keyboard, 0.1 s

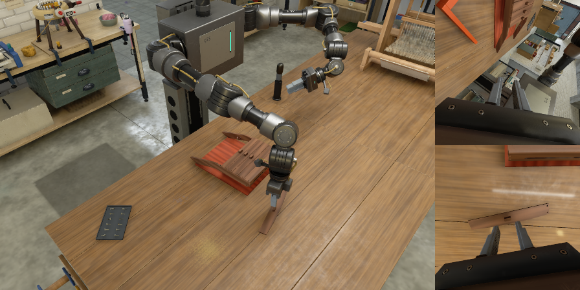R 185 939 761, 0 100 0, 46 0 89, 34. L 301 795 1265, -91 36 -19, -29 -91 -31, 22. Base. Camera 1008, -2 66 75, 100 3 0

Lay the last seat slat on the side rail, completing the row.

R> f2
